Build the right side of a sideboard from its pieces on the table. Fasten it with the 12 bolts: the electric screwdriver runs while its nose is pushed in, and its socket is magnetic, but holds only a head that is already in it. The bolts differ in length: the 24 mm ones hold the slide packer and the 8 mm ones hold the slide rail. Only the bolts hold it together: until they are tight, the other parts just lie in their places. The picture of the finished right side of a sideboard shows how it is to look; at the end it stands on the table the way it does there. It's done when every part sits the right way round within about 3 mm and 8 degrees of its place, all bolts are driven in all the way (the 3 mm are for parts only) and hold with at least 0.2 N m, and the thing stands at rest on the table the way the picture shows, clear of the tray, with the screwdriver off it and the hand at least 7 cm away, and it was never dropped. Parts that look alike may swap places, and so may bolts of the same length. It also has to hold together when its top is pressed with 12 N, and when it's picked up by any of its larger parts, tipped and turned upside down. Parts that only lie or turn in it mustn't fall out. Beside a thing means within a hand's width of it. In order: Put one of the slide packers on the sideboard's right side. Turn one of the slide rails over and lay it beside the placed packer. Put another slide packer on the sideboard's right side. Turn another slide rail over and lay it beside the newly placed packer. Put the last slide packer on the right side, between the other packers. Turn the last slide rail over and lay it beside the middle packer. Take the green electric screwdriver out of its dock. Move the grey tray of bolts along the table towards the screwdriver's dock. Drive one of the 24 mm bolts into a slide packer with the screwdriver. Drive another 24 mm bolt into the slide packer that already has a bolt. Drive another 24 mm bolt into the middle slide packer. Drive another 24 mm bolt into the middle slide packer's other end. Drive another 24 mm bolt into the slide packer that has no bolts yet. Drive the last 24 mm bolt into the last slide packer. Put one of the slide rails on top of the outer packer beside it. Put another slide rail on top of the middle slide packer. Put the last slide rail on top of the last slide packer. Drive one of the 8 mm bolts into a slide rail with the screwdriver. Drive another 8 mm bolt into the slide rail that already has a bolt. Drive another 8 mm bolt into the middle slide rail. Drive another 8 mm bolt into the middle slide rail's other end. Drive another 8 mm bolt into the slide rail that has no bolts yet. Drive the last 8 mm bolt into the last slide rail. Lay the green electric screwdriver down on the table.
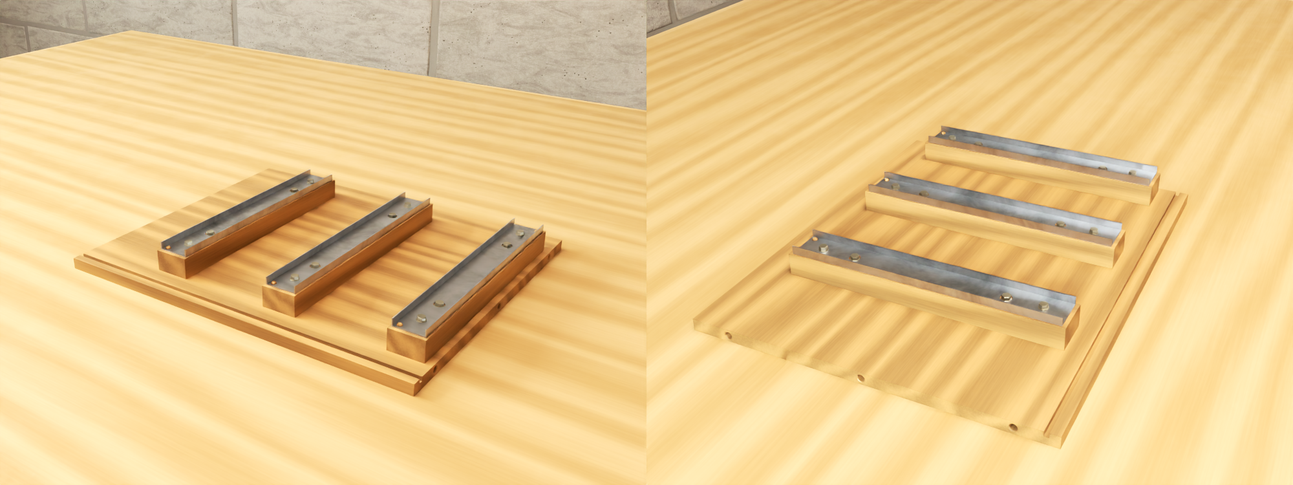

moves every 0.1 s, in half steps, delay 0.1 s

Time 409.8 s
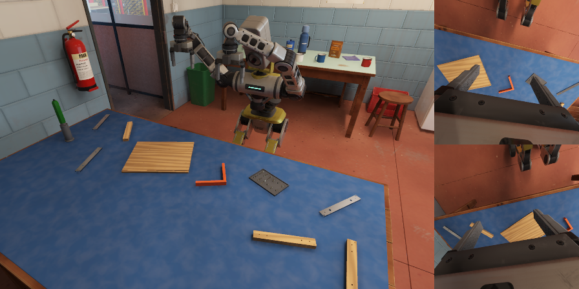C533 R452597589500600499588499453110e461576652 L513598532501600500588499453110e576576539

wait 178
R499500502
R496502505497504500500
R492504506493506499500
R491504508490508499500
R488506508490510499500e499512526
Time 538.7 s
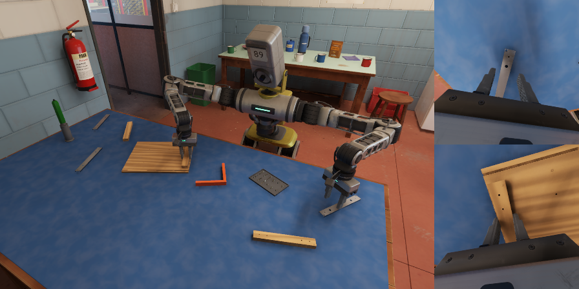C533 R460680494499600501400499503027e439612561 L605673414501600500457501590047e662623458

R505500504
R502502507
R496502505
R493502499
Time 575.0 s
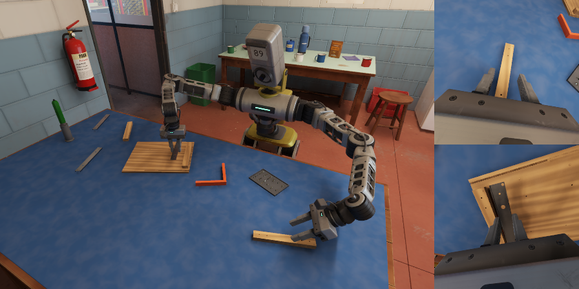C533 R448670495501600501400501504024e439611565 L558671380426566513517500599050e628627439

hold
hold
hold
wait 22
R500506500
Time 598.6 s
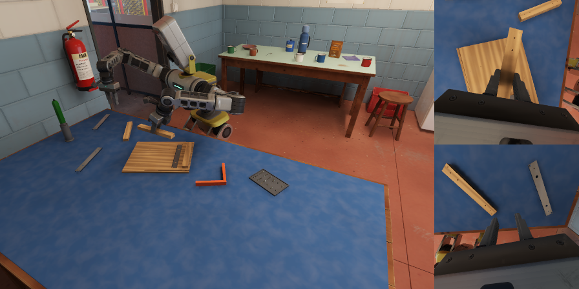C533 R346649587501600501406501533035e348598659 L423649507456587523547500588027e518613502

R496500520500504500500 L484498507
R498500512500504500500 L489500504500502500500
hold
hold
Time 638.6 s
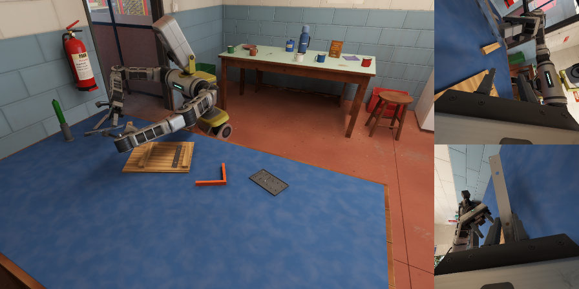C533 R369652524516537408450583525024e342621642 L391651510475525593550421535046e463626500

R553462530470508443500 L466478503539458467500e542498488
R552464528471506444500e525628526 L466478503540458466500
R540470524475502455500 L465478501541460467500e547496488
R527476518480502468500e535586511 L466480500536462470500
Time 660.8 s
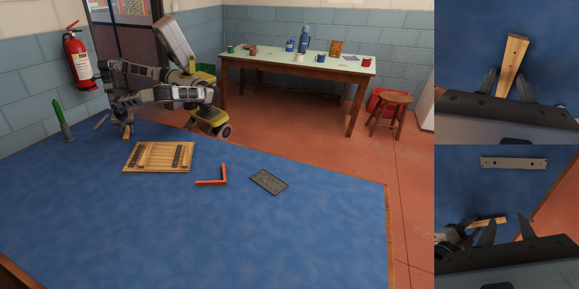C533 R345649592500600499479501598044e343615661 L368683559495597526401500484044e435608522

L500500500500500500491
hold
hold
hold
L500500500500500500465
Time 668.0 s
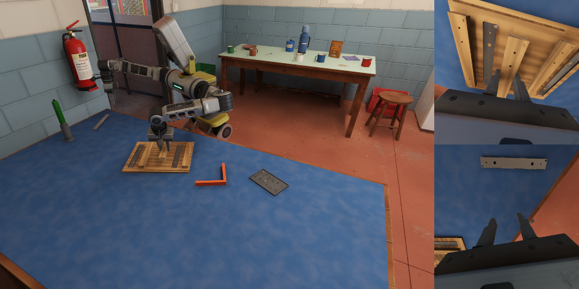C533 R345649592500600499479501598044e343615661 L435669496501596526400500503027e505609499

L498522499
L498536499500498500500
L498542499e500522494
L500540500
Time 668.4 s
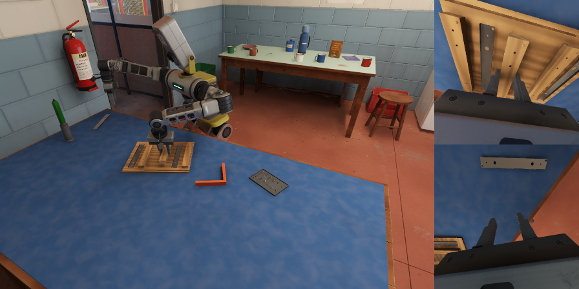C533 R345649592500600499479501598044e343615661 L435675496501596526400500502027e504610499

L500528500
L500516500
L502506501
hold
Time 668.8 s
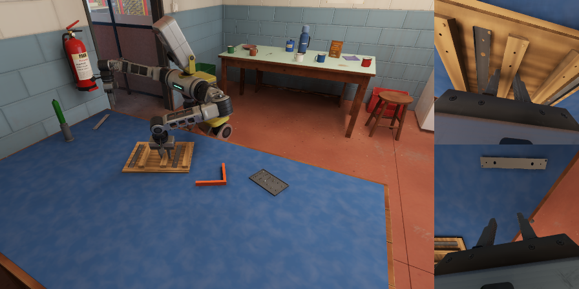C533 R345649592500600499479501598044e343615661 L435681496500596526400500502027e504613498

L497500503
L496500502500500500500
L495500496
L500500494
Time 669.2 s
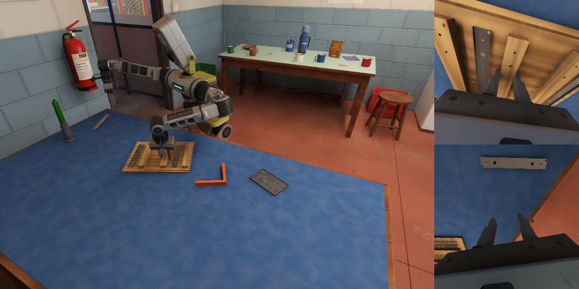C533 R345649592500600499479501598044e343615661 L435681496501597526400500502027e504613498

L504500495
L504500498
L503500503
L499500504
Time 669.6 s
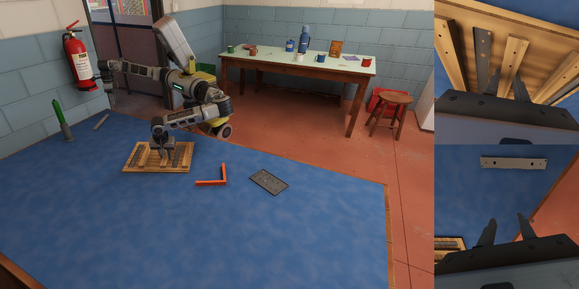C533 R345649592500600499479501598044e343615661 L435681496500596526400499503027e504614498

L495500503
L494500498
L498500496
L501502496
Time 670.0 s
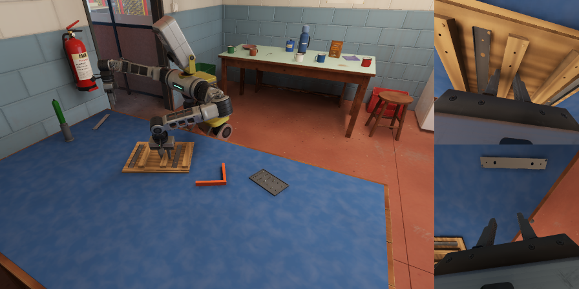C533 R345649592500600499479501598044e343615661 L435681496501597526400500503027e504613498

L501502498
L500504500
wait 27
R498502499500498500500 L500504500500500500515
R490508499500488500500 L500504500500500500511
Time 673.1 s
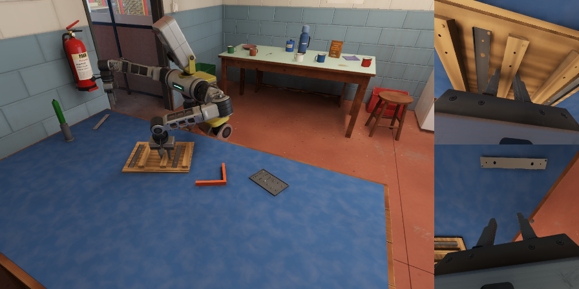C533 R345649592500600499479501598044e343615661 L435681496500597526400500503027e504614498

R480516499502476501500 L500500500
R469524500502460501500 L500486500
R460532498500448500504 L500468500
R454536498498442499500 L499450502
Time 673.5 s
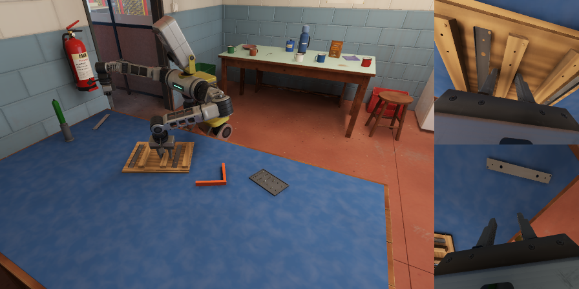C533 R340653591500600500457500590044e342616661 L435679496500597526400500503038e504613498

R456538499500440500500 L499438502
R455538501499440502500 L499448502
R453536499499440502500 L500464500
R453536497500442500500 L500482500
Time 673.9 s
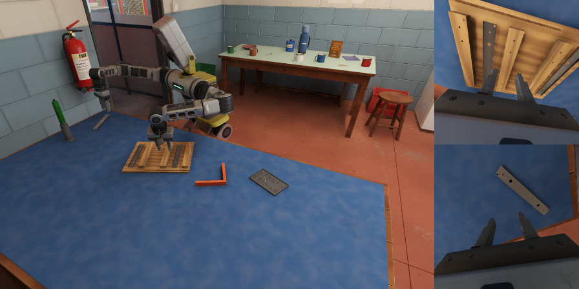C533 R330661591500600499422501562048e342621661 L435668496500597526400499502038e505610499

R456538496500442500500
R456538496499440502503
R459534496499444502500
R467526498502456501500
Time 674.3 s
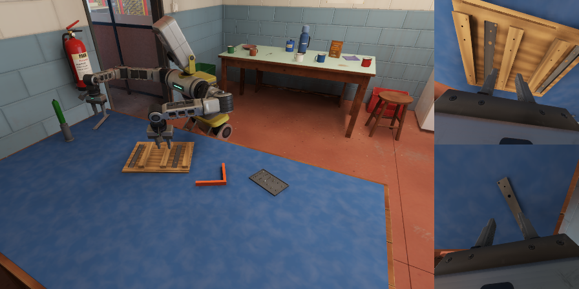C533 R320670590500600499403501522051e341624659 L435666496500597526400500502038e505610499

R477518499500470500496e500498494
R488508498500486500500
hold
hold
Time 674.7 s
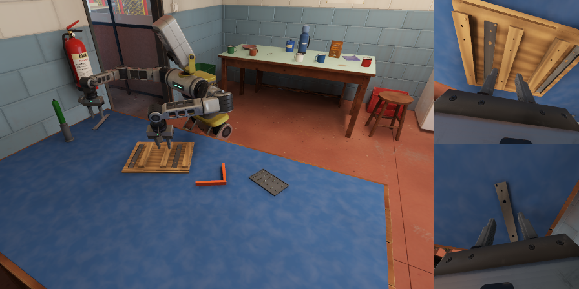C533 R316673590501600500400501504047e341625657 L435666496500597526400500502038e505609499

hold
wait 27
R500500500500500500496
R499510502
R499522502499500502494
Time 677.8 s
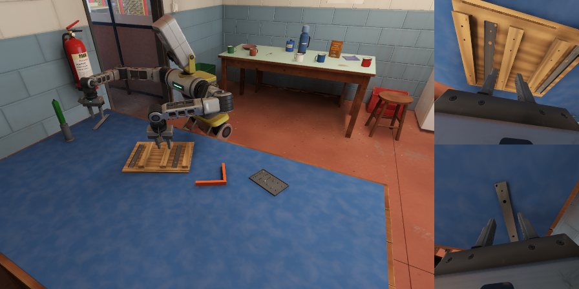C533 R316673590500600500400500504047e341625657 L435666496500597526400500502038e505609499

R500532503
R500538503
R499536502
R498532499
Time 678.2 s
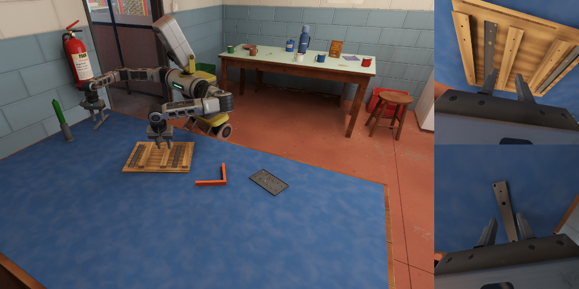C533 R315679590500600499400500504041e341627658 L435666496500597526400500502038e505609499

R498520499
hold
R500502500
R500500500500500500491
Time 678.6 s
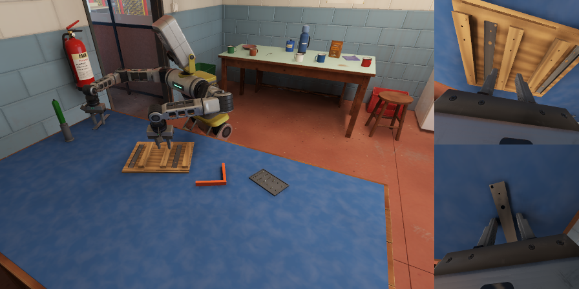C533 R315684590500600499400500504041e341629658 L435666496500597526400500502038e505609499

hold
hold
hold
R500500500500500500467
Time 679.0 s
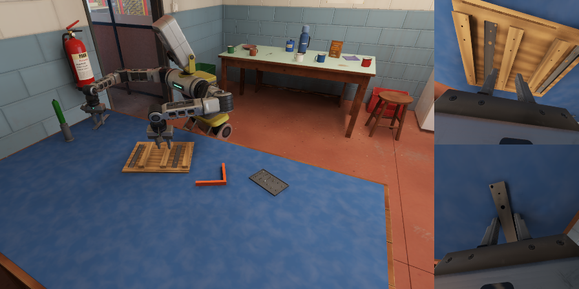C533 R315684590500600499400500504032e341629658 L435666496500597526400500502038e505609499

hold
hold
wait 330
R502496501 L497498503501500498500
R502478501 L487494515510492498500
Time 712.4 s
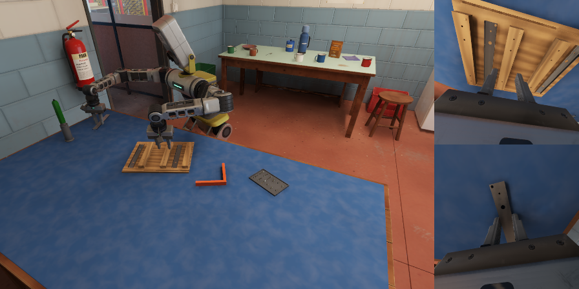C533 R315684590500600499400500504024e341629658 L435666496500596526400500502038e505609499

R503454500498500499500 L476490532520482496504
R511428493492500494500 L460486550532472493500
R523412483485500487500 L446482567542462491500
R543412468470502474500 L438478573547458491500
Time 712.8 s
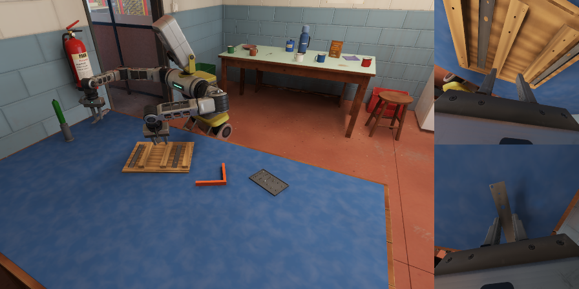C533 R317672589503600495400503504024e341626659 L428664505499590544401505486042e500609498

R563420457457502464500 L436476575547458491500
R573428449451502458500 L435472573547456491500
R578434446448502456500 L436472572547456491500
R578444446447502455500 L435472570549456492504e488512498
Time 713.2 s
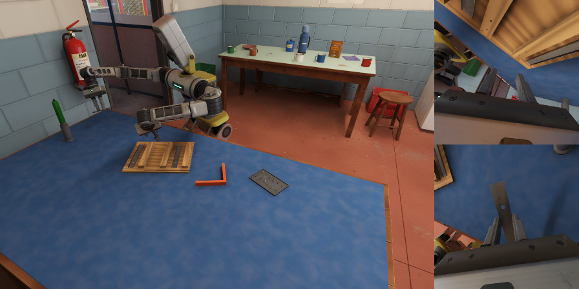C533 R331654580529589464405531500024e342625663 L414658521486570570411522460042e493611497

R574452447447502455500e507530532 L435472570549456492500
R574454447445502456500 L433472569546456492500
R573456449445502456500 L434472568546456492500
R571466450447502455500 L434474565549456492500
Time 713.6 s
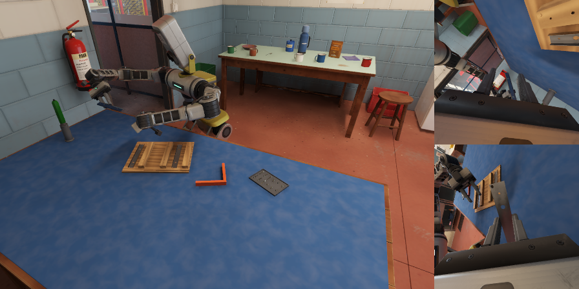C533 R348643568552554434420557483024e343631669 L399652537464544582430545445046e490614496

R570474452447502455500 L437474559546458492500
R570484455445502456500 L449478548536466494500
R565492458448502459500 L464486533525476495500
R550498466459504465500 L481494516514488499500
